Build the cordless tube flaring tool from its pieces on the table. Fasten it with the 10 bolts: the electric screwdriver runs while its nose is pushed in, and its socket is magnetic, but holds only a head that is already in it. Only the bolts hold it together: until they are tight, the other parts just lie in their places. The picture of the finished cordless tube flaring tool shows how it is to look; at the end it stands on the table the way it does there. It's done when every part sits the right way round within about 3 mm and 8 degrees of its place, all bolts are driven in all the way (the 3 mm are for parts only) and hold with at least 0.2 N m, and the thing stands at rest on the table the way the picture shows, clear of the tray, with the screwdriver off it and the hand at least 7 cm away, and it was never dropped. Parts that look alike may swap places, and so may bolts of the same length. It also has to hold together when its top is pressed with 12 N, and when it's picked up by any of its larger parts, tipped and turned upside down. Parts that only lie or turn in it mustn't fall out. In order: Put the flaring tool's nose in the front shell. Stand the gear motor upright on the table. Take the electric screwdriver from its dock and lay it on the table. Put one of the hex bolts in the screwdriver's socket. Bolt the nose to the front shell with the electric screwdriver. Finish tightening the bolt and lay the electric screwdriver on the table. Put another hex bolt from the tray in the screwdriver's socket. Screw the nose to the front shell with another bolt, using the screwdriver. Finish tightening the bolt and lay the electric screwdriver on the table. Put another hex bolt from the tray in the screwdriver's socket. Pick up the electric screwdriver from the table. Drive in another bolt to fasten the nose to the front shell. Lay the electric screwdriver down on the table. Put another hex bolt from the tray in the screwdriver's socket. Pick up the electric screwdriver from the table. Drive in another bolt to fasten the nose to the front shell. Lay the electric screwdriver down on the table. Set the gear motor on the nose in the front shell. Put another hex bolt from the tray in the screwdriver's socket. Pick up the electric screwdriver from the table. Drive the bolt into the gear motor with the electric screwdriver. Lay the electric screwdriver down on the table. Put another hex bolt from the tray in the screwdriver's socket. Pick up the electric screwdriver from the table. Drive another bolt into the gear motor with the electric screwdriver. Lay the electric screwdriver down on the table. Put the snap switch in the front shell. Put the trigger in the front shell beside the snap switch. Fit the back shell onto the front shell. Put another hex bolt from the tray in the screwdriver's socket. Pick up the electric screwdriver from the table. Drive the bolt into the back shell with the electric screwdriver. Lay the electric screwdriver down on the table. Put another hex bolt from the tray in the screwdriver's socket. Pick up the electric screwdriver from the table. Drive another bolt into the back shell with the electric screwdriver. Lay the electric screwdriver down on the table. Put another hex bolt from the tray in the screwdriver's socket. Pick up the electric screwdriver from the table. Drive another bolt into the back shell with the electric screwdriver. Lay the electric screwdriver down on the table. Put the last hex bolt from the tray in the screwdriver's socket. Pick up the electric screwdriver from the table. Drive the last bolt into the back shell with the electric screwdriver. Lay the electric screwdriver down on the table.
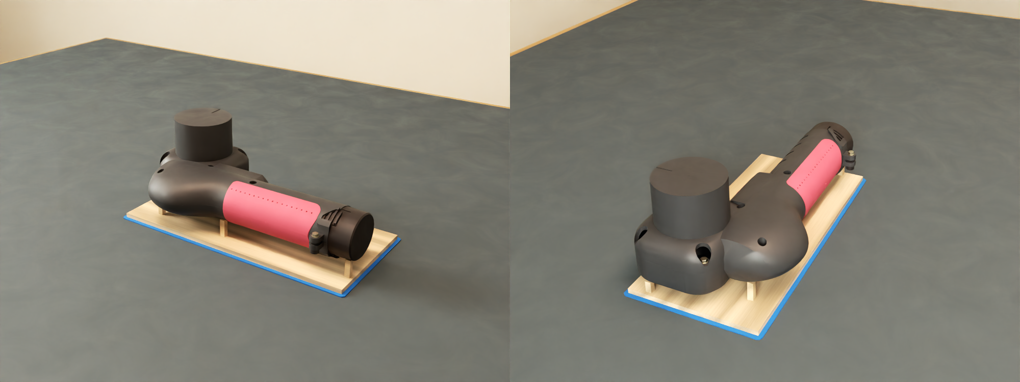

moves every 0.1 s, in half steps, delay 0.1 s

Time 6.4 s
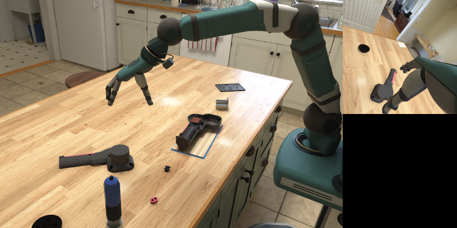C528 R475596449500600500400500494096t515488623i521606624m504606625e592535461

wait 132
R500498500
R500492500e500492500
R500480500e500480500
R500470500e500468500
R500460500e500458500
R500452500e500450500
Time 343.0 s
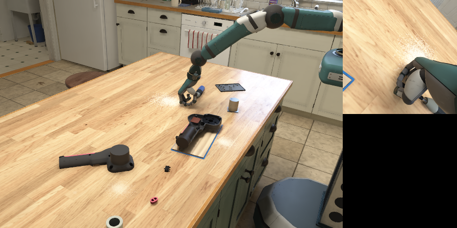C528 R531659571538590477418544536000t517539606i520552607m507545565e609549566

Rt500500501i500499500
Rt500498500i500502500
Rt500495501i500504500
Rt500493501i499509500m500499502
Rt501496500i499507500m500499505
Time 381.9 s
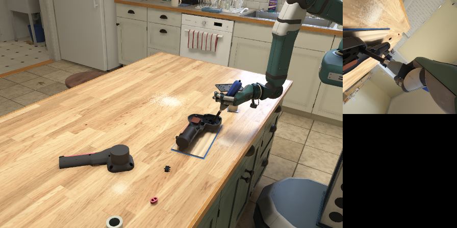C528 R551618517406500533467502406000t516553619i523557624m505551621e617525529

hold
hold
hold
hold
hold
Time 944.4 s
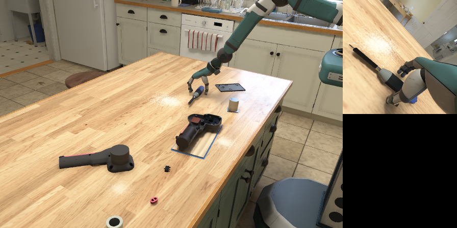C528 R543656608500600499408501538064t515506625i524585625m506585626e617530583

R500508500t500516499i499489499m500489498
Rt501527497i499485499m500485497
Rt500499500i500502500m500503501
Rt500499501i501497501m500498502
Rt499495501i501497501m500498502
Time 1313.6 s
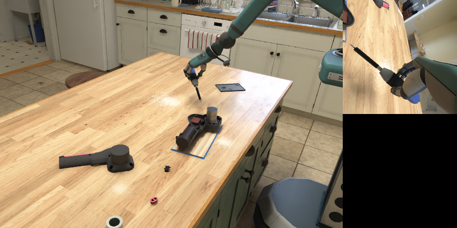C528 R532625585484591539405496470026t516527624i524568625m507568625e623509566

R493452423533458515500
R503456420532460519500
R513456419532462521500
R521452418532464525500
R530452416532464527500t502530488m499487495
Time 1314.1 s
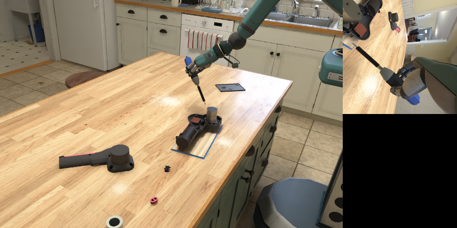C528 R532613568456573552420495440026t517527624i524568625m507568625e627503558

R537458419531466531500
R545464422531470533500
R555470427529472537500t501530489
R562476433528476541500
R567484442528478543500
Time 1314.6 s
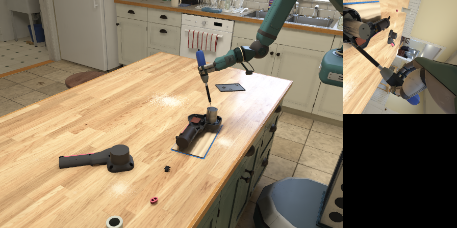C528 R544602546422536551444494418026t517527624i524568625m506568625e631498547

R571494448528482545500i498484495
R566506454525484540500
R554522463515488529500
R537532473508492519500
R524532482
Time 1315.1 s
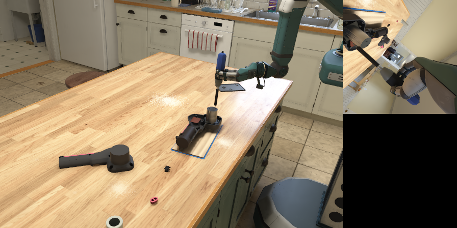C528 R558603534410503543457495410026t517527624i524568625m506568625e622511539

R513524489502498504500
Rt500529488
R502504498500500500500
R500498500
Rt501529489
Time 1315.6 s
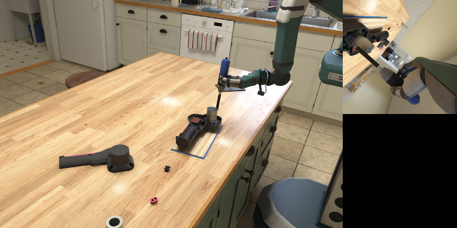C528 R560606533409501542458495409026t516527624i524568625m506568625e620515537

hold
hold
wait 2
Rt500529489
hold
hold
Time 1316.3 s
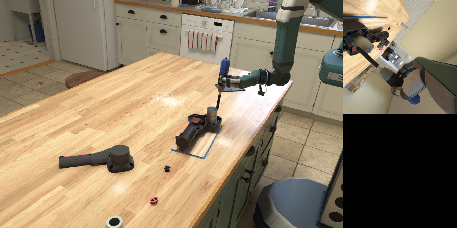C528 R560606533409501542458495410026t516527624i524568625m506568625e620514537

hold
hold
hold
hold
hold
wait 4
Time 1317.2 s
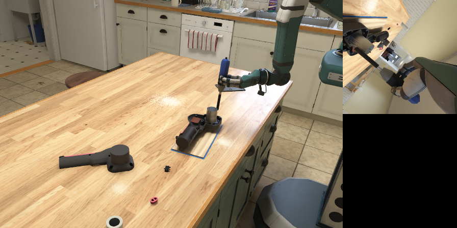C528 R560606533409501542458495410026t515527624i524568625m506568625e620514537

hold
hold
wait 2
R500502498
R495516493500498500500
R491528489t502529489
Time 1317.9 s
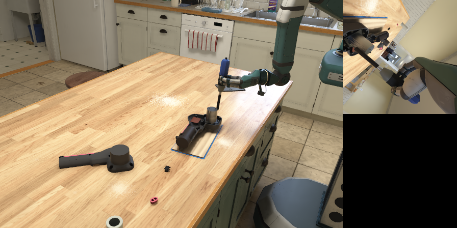C528 R559607533409501542458495409026t515527624i524568625m506568625e620515537

R493522493
hold
R502498500
R502498500500500498500
hold
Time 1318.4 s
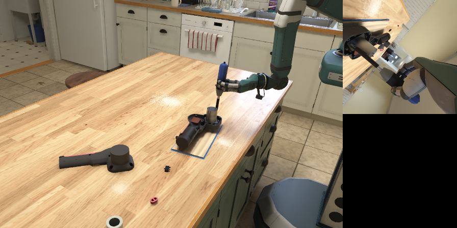C528 R558611531409501541459495409026t515527624i524568625m506568625e618519536

hold
hold
hold
hold
hold
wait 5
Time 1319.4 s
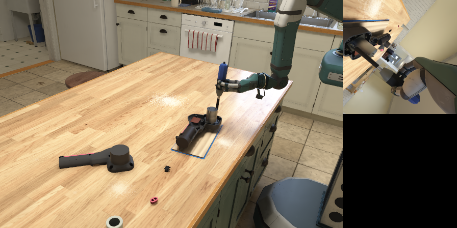C528 R558611531409502541459495409026t515527624i524568625m506568625e618518536

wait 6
R498498500
R496498500
R498502502
R500506502
R500506500
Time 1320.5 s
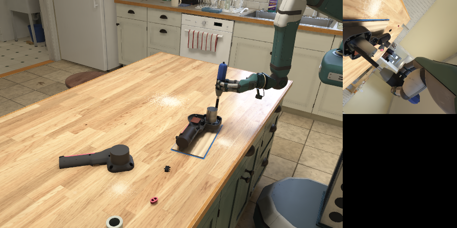C528 R558611531409502542458495409026t515527624i524568625m506568625e618518536

R498504500
R500504500
hold
hold
hold
hold
